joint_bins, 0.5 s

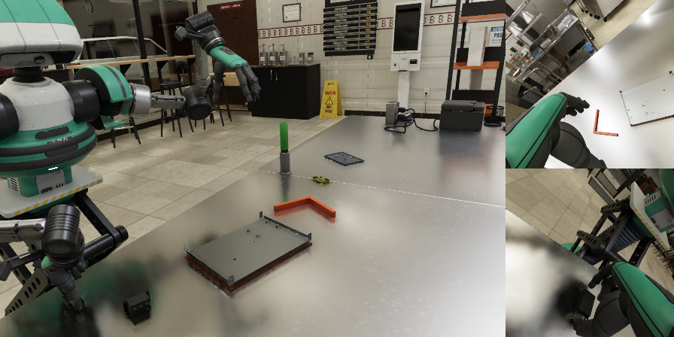R joints 72 52 -79 100 106 -96 -124, 378 -185 17, 2 12 -99, -98 20 0, 36, tips 15 12 124, 15 81 125, 7 43 74, -10 41 66, -21 39 60. L joints 64 63 -11 118 70 -109 31, 462 323 352, 0 0 -100, -100 0 0, 96, tips 15 12 123, 21 -106 124, 4 -106 125, -13 -107 122, -28 -104 102. Torso joints 205. Base. Camera 1054 -490 484, -52 79 -32, 84 54 -6

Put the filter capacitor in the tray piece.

128 128 128 128 128 128 128 62 128 133 128 128 122 128 128 128 128 128 128 128 128 128 128 128 128 128 128 128 128 128 255 128 128 128 128 128 128 128 128 128 128 128 128 128 128 128 128 128 128 128
